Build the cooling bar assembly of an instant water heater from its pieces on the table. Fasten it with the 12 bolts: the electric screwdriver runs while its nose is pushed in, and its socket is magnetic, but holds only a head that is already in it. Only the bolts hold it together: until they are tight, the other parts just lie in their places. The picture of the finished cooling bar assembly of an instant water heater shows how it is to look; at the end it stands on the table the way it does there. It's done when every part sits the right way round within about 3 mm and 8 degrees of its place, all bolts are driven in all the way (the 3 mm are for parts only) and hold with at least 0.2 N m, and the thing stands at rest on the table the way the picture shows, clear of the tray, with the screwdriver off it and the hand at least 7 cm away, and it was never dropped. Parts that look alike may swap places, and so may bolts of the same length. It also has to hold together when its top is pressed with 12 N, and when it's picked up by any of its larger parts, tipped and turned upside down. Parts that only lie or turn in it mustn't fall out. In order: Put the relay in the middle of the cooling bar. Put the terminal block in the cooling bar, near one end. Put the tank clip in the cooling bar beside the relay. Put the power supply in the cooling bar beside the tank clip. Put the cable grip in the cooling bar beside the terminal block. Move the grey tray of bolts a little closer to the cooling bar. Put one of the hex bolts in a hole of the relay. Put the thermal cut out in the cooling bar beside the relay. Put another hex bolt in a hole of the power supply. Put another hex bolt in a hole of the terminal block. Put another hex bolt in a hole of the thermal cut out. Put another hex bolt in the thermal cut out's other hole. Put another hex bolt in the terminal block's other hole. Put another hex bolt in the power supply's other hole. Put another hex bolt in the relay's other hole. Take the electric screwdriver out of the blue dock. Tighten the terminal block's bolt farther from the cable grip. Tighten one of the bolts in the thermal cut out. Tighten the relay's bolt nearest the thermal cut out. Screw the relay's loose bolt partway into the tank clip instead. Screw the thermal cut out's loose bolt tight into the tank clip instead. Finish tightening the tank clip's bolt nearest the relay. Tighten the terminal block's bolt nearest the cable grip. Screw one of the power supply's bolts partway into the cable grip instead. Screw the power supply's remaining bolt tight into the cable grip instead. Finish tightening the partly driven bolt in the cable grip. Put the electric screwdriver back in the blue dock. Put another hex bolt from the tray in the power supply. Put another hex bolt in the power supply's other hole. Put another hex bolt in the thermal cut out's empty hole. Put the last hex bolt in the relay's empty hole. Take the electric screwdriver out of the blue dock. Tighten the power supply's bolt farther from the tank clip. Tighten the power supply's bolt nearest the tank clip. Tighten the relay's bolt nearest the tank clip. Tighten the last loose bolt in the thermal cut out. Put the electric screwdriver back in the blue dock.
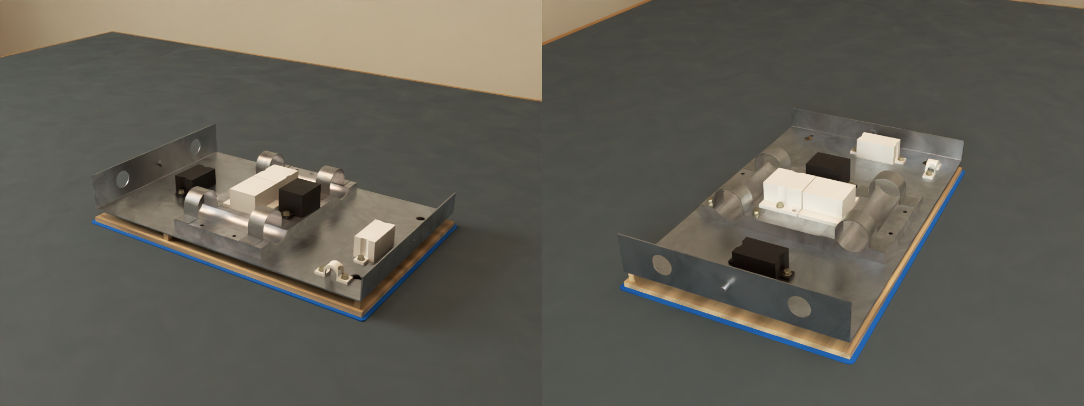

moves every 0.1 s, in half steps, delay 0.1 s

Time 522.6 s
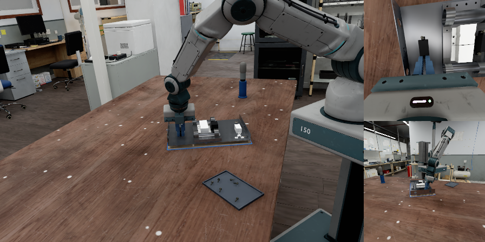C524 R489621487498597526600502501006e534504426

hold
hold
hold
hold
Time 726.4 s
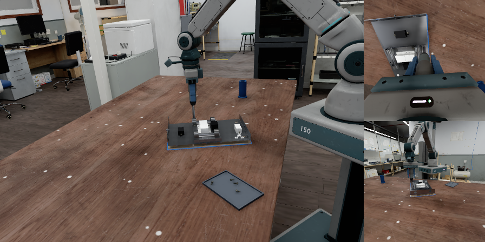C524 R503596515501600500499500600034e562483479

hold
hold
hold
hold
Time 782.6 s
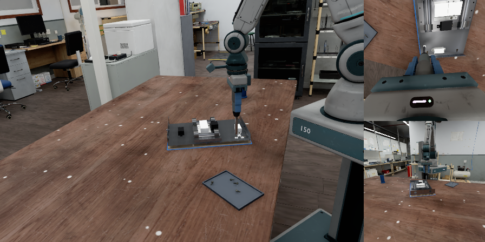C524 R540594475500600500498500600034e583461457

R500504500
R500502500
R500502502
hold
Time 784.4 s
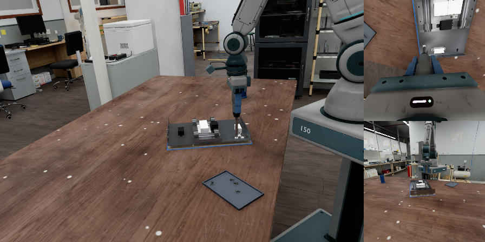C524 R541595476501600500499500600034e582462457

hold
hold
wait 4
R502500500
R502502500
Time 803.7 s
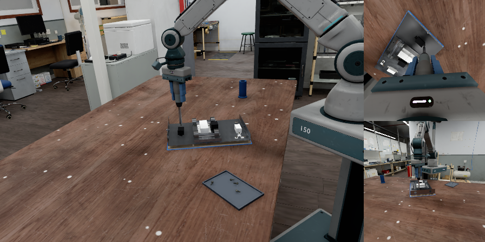C524 R489589501501600501428500570034e559485478

R559466473500528500500
R580484464500530500500
R592494460500530500500
R598498457500528500500
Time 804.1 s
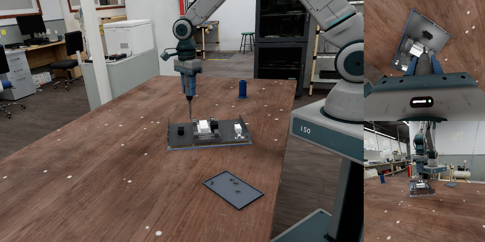C524 R502583495500600501445500583034e568475472

R600496459500528500500
R600496459500530498500
R600498457500530498500
R596498453500528498500
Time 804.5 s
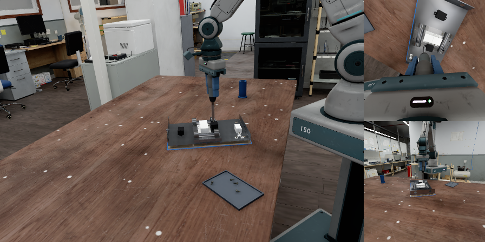C524 R524583486500600501464499593034e580464463

R592496454498526498500
R580498460498524498500
R567504469500522500500
R543516480500520500500
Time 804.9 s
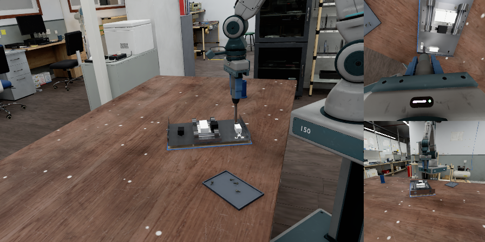C524 R542583477501600500482500598034e592458454

R520526491500516500500
R504534498500514498500
R500536500500512498500
R500532500500510500500
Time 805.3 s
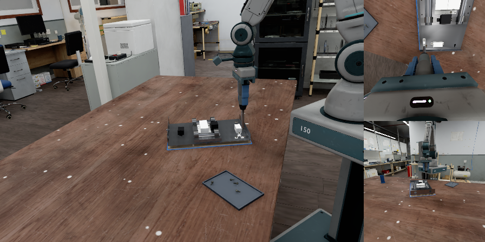C524 R546589475501600500494500600034e592458454

R500524500500508500500
R500512500
R500502500500502500500
hold
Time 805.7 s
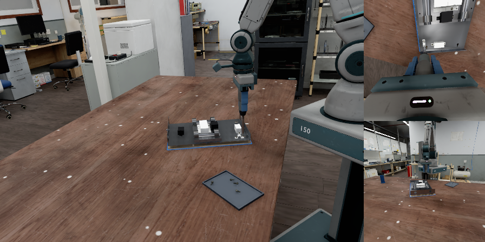C524 R546594475501600500499500600034e587460456

hold
hold
hold
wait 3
R500500500
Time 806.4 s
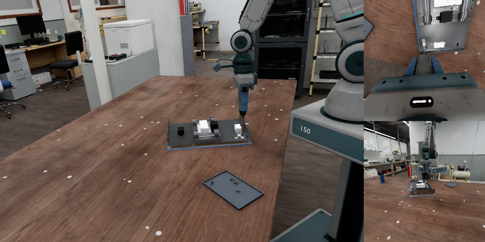C524 R546594476501600500499500600034e587460456

R500504500
R498504500
R500504500
R500502500
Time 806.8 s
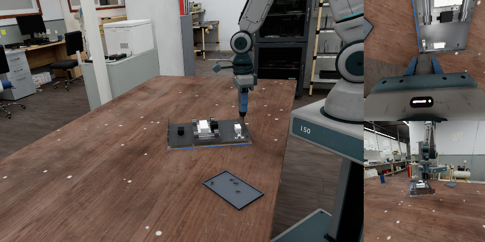C524 R546595476501600500499500600034e586460457

R500502500
R500502500500500502500
hold
hold
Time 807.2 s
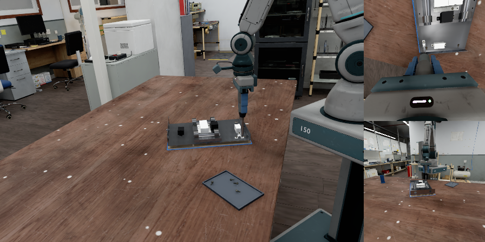C524 R546596476501600500499500600034e585461457

hold
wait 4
R500500500
R500502500
R502502500
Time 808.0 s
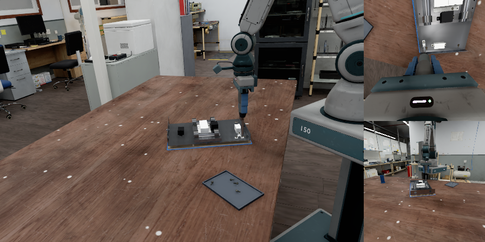C524 R546596476500600500499500600034e585461457

hold
hold
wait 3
R500500500
R500502500
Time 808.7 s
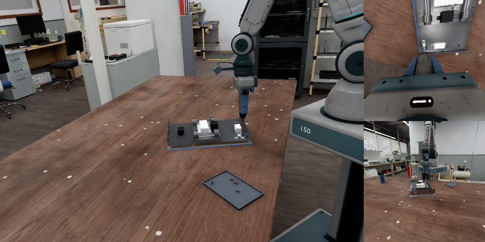C524 R546596476500600500499500600034e585461458

R500504500
R500504500
R500506500
R500508500
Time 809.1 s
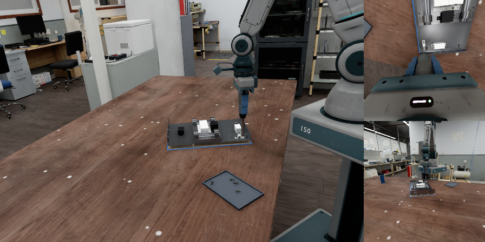C524 R546597476500600500499500600034e585461458

R500508500
R500508500
hold
hold
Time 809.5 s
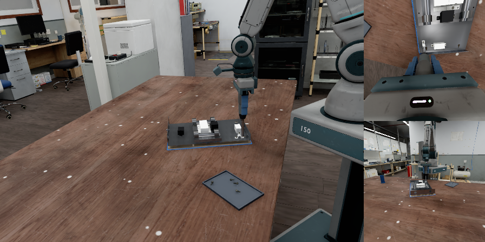C524 R546597476501600501499499600034e584461458

hold
hold
hold
hold
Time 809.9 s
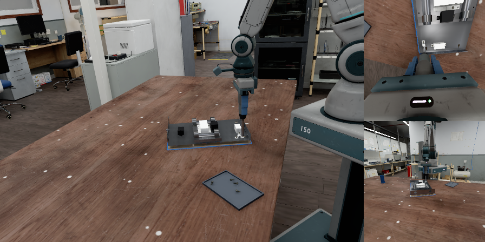C524 R546597476501600501499499600034e584462458

hold
hold
hold
hold
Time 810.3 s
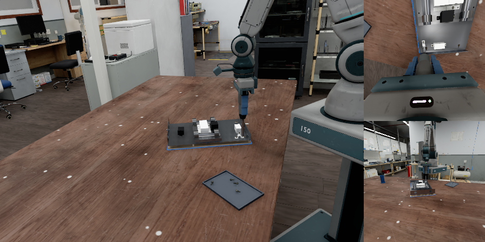C524 R546597476501600501499499600034e584462458

hold
hold
hold
hold
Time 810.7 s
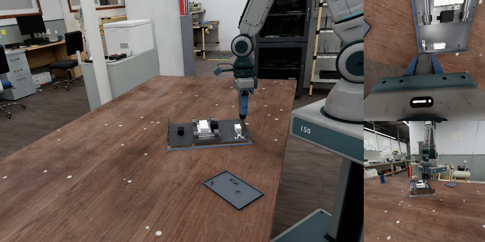C524 R546597476501600501499499600034e584462458

hold
hold
hold
hold
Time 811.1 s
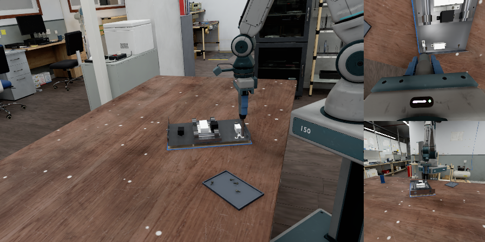C524 R546597476501600501499499600034e584462458

R502506500
hold
hold
hold
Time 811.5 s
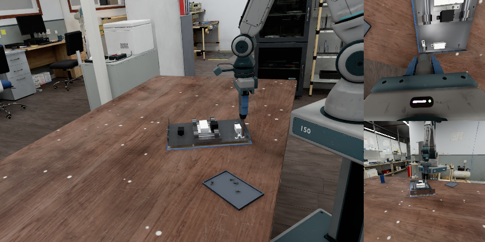C524 R546597476501600500499500600034e584461458

R498506500
hold
R498506500
R498506498
